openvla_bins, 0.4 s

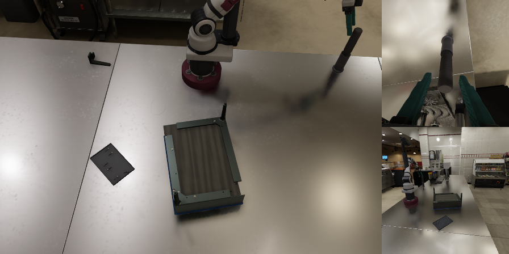R 622 -387 1299, 36 64 68, 42 -76 49, 52. Camera 1108, 0 -54 -84

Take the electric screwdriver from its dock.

132 133 136 127 128 127 165
